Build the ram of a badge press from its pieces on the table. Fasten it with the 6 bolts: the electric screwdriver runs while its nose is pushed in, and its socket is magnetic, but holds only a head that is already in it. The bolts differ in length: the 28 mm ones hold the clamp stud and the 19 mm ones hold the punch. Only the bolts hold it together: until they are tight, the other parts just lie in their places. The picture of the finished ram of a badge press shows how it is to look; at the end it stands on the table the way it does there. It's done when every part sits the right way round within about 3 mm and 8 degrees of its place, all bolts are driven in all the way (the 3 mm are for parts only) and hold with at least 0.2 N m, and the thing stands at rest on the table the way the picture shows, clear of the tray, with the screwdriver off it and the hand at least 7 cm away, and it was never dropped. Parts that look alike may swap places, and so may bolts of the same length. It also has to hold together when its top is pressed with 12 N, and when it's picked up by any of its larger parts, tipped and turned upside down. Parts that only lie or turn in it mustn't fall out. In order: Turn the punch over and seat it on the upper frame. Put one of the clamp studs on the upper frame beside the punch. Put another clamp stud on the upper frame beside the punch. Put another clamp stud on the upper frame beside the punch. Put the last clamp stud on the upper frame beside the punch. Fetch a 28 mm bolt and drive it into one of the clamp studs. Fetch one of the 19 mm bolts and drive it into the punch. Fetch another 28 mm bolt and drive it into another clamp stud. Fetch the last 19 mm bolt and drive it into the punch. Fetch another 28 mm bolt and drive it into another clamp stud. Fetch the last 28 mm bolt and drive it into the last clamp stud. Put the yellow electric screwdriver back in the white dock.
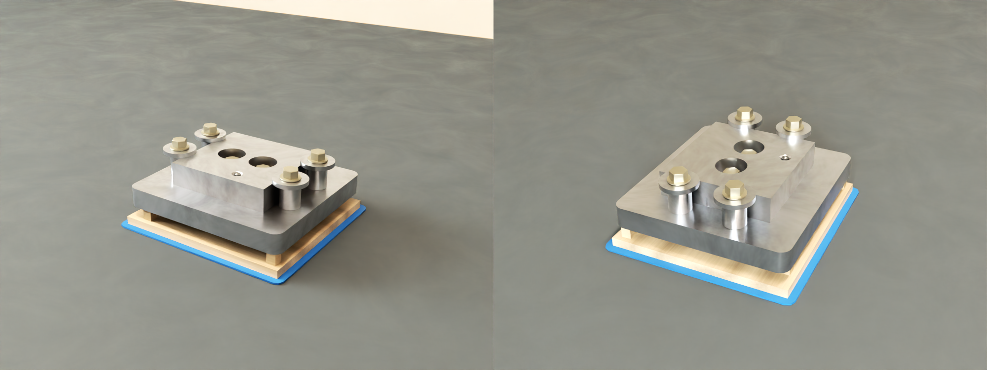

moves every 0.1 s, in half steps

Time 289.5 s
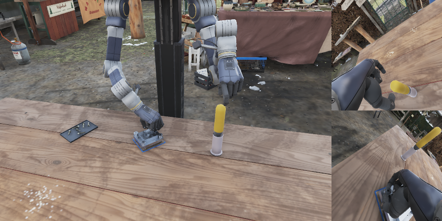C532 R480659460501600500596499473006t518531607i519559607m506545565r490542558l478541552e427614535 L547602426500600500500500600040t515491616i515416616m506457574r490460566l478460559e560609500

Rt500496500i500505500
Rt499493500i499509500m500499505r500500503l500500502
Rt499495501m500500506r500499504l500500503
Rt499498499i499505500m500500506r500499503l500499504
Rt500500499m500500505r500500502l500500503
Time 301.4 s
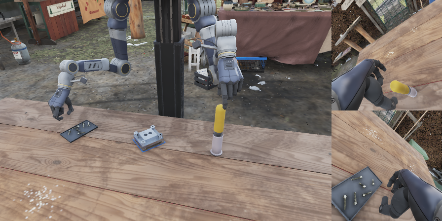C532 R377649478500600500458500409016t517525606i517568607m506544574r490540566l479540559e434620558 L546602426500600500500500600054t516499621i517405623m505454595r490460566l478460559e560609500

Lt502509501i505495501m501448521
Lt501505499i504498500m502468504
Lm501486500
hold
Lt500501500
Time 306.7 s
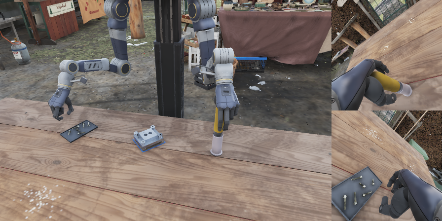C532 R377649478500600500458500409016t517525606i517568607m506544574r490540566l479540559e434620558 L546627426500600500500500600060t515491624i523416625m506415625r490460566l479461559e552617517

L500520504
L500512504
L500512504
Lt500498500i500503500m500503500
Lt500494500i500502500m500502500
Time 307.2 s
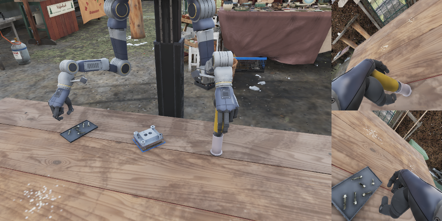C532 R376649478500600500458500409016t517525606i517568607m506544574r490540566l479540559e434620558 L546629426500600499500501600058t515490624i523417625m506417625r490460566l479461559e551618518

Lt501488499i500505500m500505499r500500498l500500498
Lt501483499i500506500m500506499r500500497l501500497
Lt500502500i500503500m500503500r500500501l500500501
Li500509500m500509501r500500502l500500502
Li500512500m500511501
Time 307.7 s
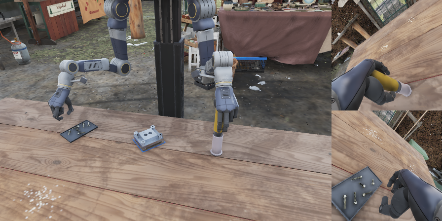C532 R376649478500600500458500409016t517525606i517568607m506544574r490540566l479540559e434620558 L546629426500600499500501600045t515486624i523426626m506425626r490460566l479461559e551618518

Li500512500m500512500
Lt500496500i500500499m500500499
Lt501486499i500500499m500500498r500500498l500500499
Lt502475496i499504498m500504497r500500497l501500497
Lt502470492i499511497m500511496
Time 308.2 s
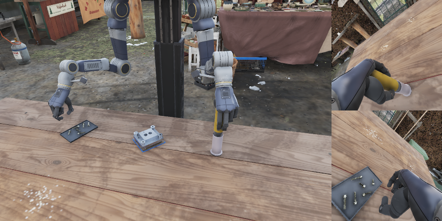C532 R376649478500600500458500409016t517525606i517568607m506544574r490540566l479540559e434620558 L546629426500600499500501600031t515480624i523434624m506434623r490460564l479461558e551618518

Lr500500497l501499497
Lt503469491i499513497m500510497r500500497l501500497
Lr500500497
Lr500500497l500500498
L500512502t503469490i498512496r500500497l500500498
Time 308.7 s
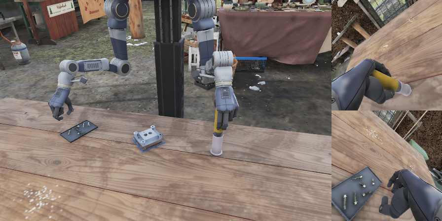C532 R376649478500600500458500409016t517525606i517568607m506544574r490540566l479540559e433620558 L546629426501600499500501600028t515479624i524436625m506436623r490460560l479461554e552618518

hold
Lr500499498l500499498
hold
Lr499499498
Lr499499499l500499499
hold
Lm499509497r500498499
Ll500499500
hold
Lt504469490
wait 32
Rt500503500i500497501
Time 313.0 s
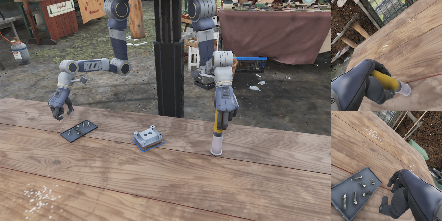C532 R376649478500600500458500409016t517525606i517568607m506544574r490540566l479540559e433620558 L546629426500600499500501600028t515479624i523435625m506436623r490457556l478458551e552618518

R504500500500496498500t500502500i500499500
R506502499498490496500t500503499i500497499m500500497r500500497l500500498
R508504499499482492500t500504499i500497499
R510506497498472486500t500503499i500498499m500500497r500500497l500500497e473496493
R512508497498462482500i500498500m500500497r500500497
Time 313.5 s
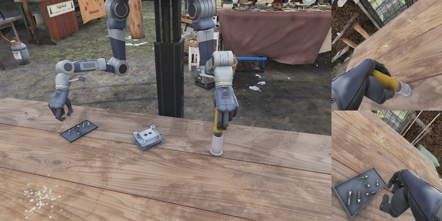C532 R378650477508600500474502403009t517530605i518565606m506544571r490540563l479540557e431619557 L546629426500600499500501600028t515479624i523435625m506436623r490457556l478458551e552618518

R510512497498458480500t500502500i500498500m500500497r500500497l500500498
R513514494496458480500m500500497r500500497l500500498
R514516496496460482500t500502500i500498500m500500497r500501497l500501498
R512518497496466486500t500502500i500498500m500500497l500501498
R508518497499474488500t500502500i500498500l500501498
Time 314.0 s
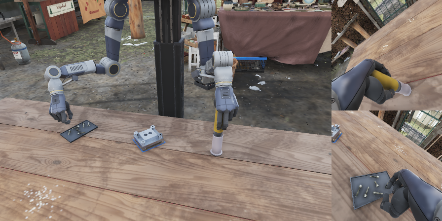C532 R382654476522597502508500400005t517533605i518562607m506544566r490541559l479540554e420617552 L546629426500600499500501600028t515479624i523435625m506436623r490457556l478458551e552618518

R504516500499486492500t500502500i500498500m500501498r499501499
R502510500500494498500t500502499i500498499
R504504500500498500500t500502499i500498499
Rt500502500i500498500r500501499
R502500500
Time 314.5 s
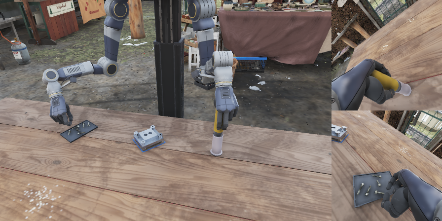C532 R382657476525597504515500401001t517536605i518559606m506545564r490542558l478541552e418616551 L546629426500600499500501600028t515479624i523435625m506436623r490457556l478458551e552618518

Rt500498502i499502502m500500506r500499505l500499504
Rt500497501 Li498513496
Ri500502501m500499505r500499504
Rm500500502r500500502l500500502
Rm500500502r500500502
Rm500500502l500500502
Rm500500502r500500502
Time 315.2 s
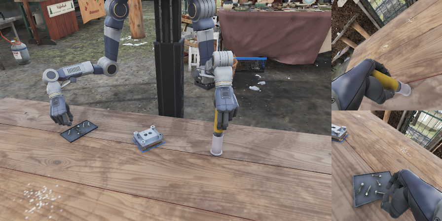C532 R382657476525597504515500401005t517533606i518561608m506544572r490541565l478540558e418616551 L546629426500600499500501600028t515479624i523435625m506436623r490457556l478458551e552618518

Rm500500502r500500502
Rr500499502l501499501
Rl501499501
Rm500499501
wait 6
R504502500
R508508501500498500500
R514516502
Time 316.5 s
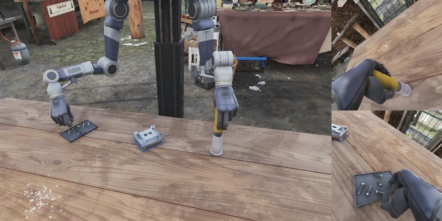C532 R383658476526597504516500401004t517533606i518561608m506543574r490540566l479539559e418616551 L546629426500600499500501600028t515479624i523435625m506436623r490457556l478458551e552618518

R516522502500498500500
R516522500500496500500
R512520499
R506518499
R502516502
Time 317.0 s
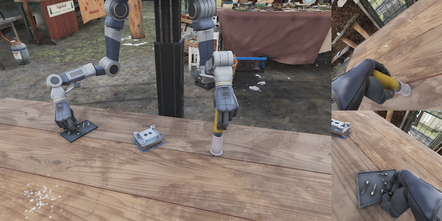C532 R386664476526597504517500402004t517533606i518561608m506543574r490540566l479539559e420617552 L546629426500600499500501600028t515479624i523435625m506436623r490457556l478458551e552618518

R500510502
R502508500
R502508500
Rt499502502i500498500
Rt500501501i500497499r500500499
Rt500504500i501495498m500500497r500500497l500501498
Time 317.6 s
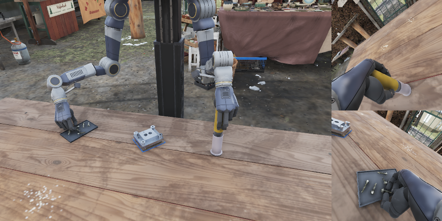C532 R385665477525597504517500402002t518534605i518560608m506543574r490540566l479539559e420617552 L546629426500600499501501600028t515479624i523435625m506436623r490457556l478458551e551618518

Rt500505498i501494497l501500497 Lt503470491
Rt499503500i500497499m500500497r500500497l501500497
Rt500503500i500497499m500500497r500500497l501500498
Rt499503500m500500497r500500497l500500498
Rt500503500i501497499m500500497r500500497l500500498
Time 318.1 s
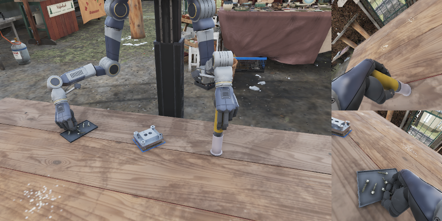C532 R386665476526597504518500402000t518539604i519555606m506543569r490540562l479539556e420617552 L546629426500600499500501600028t515479624i523435625m506436623r490457556l478458551e552618518

Rt500503499m500500497r500500497l500500498
Rt500503499i501496499m500500497r500501497l500501498
Rt500504499m500500497l500501498
Rm500500497r500501498l500501498
Ri500496498m500501498r500501498
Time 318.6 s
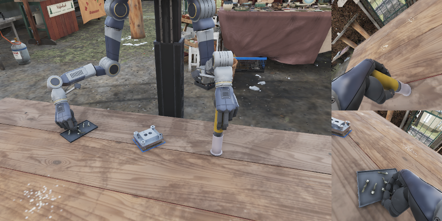C532 R386665476526597504518500402000t519539604i520555607m507543564r490541558l479540552e420617552 L546629426500600499500501600028t515479624i523435625m506436623r490457556l478458551e551618518

Rl500501499
Rm500502499r500501499
Rr500502499l500501499
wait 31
L502508502
R502500500 L502502502
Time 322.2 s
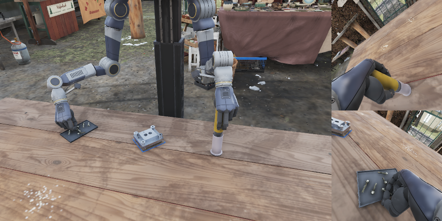C532 R386665476526597504518500402000t519539605i519554607m507545563r490543556l478542551e420617552 L546629426500600499500501600028t515479624i523435625m506436624r490457556l478458551e552618518

R502494500 L500490502
R502484502t500505498 L498470504
R502472504i501495498 L498446504i499514495
R510464503500500498500 L502428504e527484459
R522460497 L504424504
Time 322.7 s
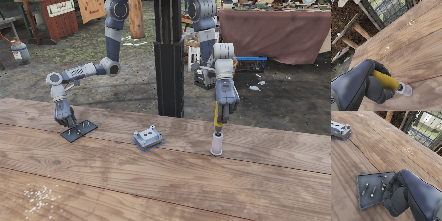C532 R386661476525597504517500402000t518540605i519555607m507545563r490543556l478542551e421617552 L546622427500600500500500600028t515479624i523435625m505436624r490457556l478458551e555616513

R539460491500500496500 L504424500
R554466484501502494500 L502432500
R568472478501502492500 L498446502502498504500
R576476477501502492500 L497464506505492507500
R578478477501502492500 L495480513510484515500
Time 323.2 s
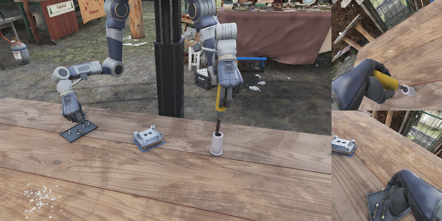C532 R402651471531595505516500401000t518539605i519554607m507545563r490543556l478542551e426618553 L546604427497600501498499600028t515479624i523435625m505436624r490457556l478458551e559610502

R578480477501502492500 L494496519517476522500
R578482475499504492500 L493510523521468528500
R578484475499504492500 L491518525524464531500
R580484477501502492500 L491522527524462533500
R582486478501502492500 L491522529524462533500
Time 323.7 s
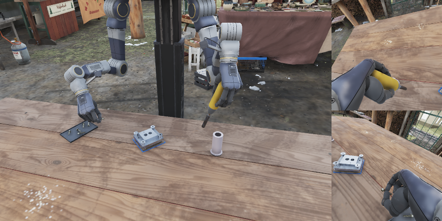C532 R424646464538592505513500401000t518539605i519554607m507545563r490543556l478542551e430619555 L543607433469594515472476593028t515478624i524435625m505436624r490457556l478458551e557611501

R582488478501502492500 L489524529524462533500m500510496
R580490477499502492500 L489524529524462533500
R580492475499502492500 L490526531524462533500e491512527
R582494474501504492500 L490526531524462533500e500514534
R580496477501504492500 L490530533524462533500
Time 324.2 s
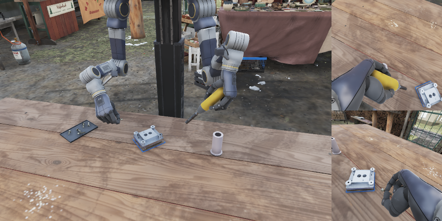C532 R447644457545589505511500401000t518539605i519554607m507545563r490543556l478542551e431619554 L539614441435574516454445570028t515478624i524435625m506436624r490457556l478458551e553614508

R578496479499502492500 L486534534524462535500
R580496479499502490500 L484536534524462535500
R580500479499504492500 L484540534526462533500i498515495
R580506481501504492500 L486544532524464531500
R573512484501502492500 L483544526521468528500
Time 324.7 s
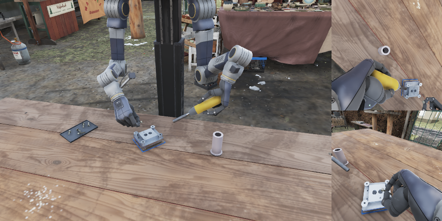C532 R469644450551586505509500400000t518539605i519554607m507545563r490543556l478542551e431619549 L534624449411546502458417537028t515478624i524435625m506436624r490457556l478458551e546619521

R557520487499502494500 L480542520517474522500
R537526492500502496500 L478538515512482515500
R522528495 L475534509505490507500
R510526497 L476528505502496504500
R502520500 L482518504
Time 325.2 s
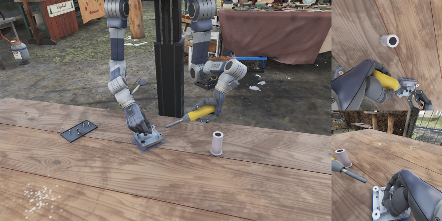C532 R479651448554584505508501400000t518539605i519554607m507545563r490543556l478542551e432618547 L528635451407535492464409523028t515478624i524434625m506436624r490457556l478458551e542620531

R500512502 L492508503
L496502502
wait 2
L500496502
hold
L500496502498500500500
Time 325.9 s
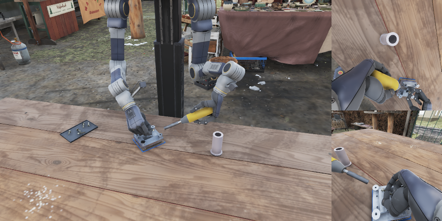C532 R479653448554584504508500400000t518539605i519554607m507545563r490543556l478542551e432618547 L527636451407535492464409523028t515478624i524434625m506436624r490457556l478458551e541620532

hold
Lm500510495
L500498502
Ri501496498
hold
hold
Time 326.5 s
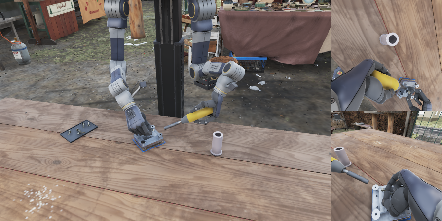C532 R479653448554584504508500400000t518539605i519554607m507545563r490543556l478542551e432618547 L527636451406535492465409523028t515478624i524434625m506436624r490457556l478458551e541620532

hold
hold
hold
Rt501505497
hold
hold
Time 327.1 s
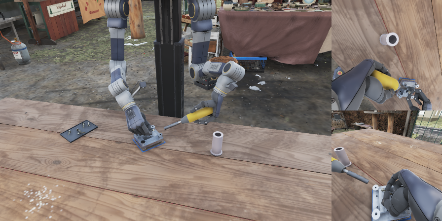C532 R479653448554584504508500400000t518539605i520554607m507545563r490543556l478542551e432618547 L527636451407535492465409523028t515478624i524434625m506436624r490457556l478458551e541620532

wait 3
Lt504471491
hold
hold
Li497516494
hold
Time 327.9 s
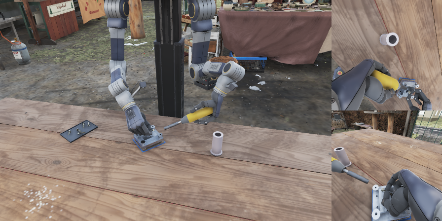C532 R479653448554584504508500400000t518539605i520554607m507545563r490543556l478542551e432618547 L527636451407535492465409523028t515478624i523434625m506436624r490457556l478458551e541620532

Ri500496498
hold
hold
Lt503471491i499516495
hold
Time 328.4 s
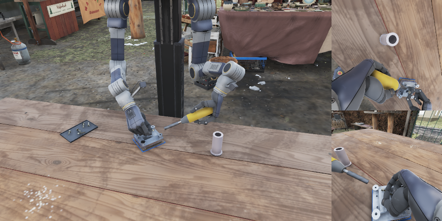C532 R479653448554584504508500400000t518539605i519554607m507545563r490543556l478542551e432618547 L527636451407535492465409523028t515478624i523434625m506436624r490457556l478458551e541620532

hold
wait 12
L498498502
R496502502500500498500 L492500503
R492506501 L484502504
R488508501500500496500 L476504503500502502500i497516494
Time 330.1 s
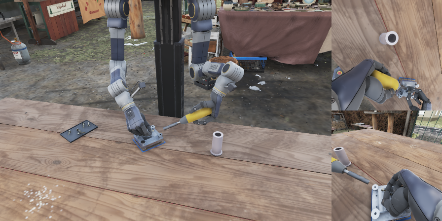C532 R479653447555584505508500400000t518539605i519554607m507545563r490543556l478542551e432618547 L525637451406535492465409523028t515478624i524434625m506435624r490457556l478458551e541620533

R488508499 L470506501t502472491
R490510499 L470510501500502502500
R490508501 L472510503
R492504501 L474506503
R496502502 L478502503
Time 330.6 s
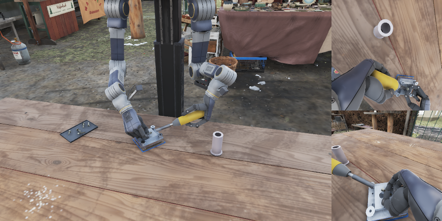C532 R476656447556583504508500400000t518539605i519554607m507545563r490543556l478542551e432618548 L518639451406533494466409523028t515478624i522434625m505435624r490457556l478458551e540620535

Rt501506497 L482504504500500502500
R498500502 L486504504
L488502501
L488500501
R498496502 L488500501
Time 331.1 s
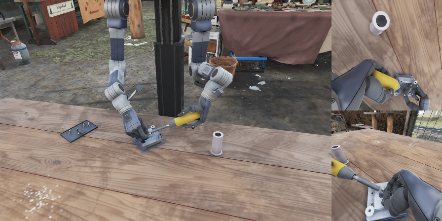C532 R476656447556583504508500400000t518540605i519554607m507545563r490543556l478542551e432618548 L514641451406532494467408523028t515478624i522434625m505435624r490457556l478458551e540620536

L488500501
L492500501
Ri501495498r499500500 L494498503t503469490i499518494m500513495
R500500502t499503499i501495498 L492500503i500515496m500512496
R500502502t499503499 Li499516496
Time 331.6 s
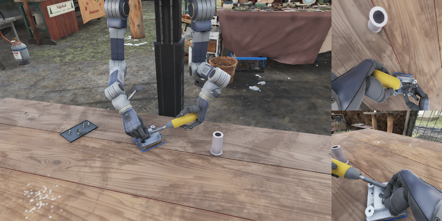C532 R476656447556583504508500400000t519542604i519552607m507545563r490543556l478542551e432618548 L511641451406532494467409523021t515472623i523435625m506437624r490457556l478458551e540620537

L498498502
R500498502t500504499i501496498 L500498502i498517495
Rt500504498 Lm500513494
Li498517494
Rt500504498i501495497
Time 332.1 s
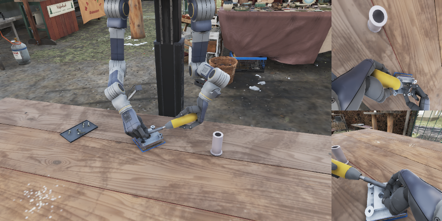C532 R476656447556583504508500400000t519542605i520552607m507545563r489543556l478542551e432618548 L511641451406532494467409523021t514472623i524435625m506437624r490457556l478458551e540620537

Ri500495497 Lt504474491
Lt504477492i498515495m500511495
Rt500505498 L500496502t504478493
Lt504480494i498514496m500510496
Lt504481495i498513496m500509496
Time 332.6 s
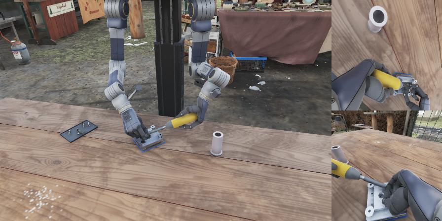C532 R476656447556583504508500400000t518542605i519552607m507545563r489543556l478542551e432618548 L511641451406532494467409523021t515473623i524435625m506437624r490457556l478458551e540620537

Lt503482495
Lt502483495i498513496m500508496
Lt502484495
hold
Lt503482495
Lt503481494i498514495m499509495
hold
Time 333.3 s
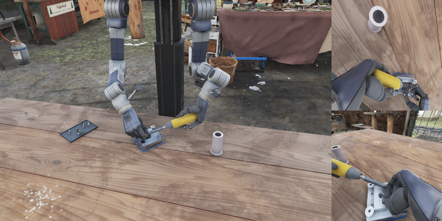C532 R476656447556583504508500400000t518543605i519552607m507545563r489543556l478542551e432618548 L511641451406532494467409523021t516473624i524435625m506438624r490457556l478458551e540620537

Lt503480494
Lt503479493i497515495m500510496
Lt503477493i497516495
hold
Lm500510495
Lt502479493m500510495
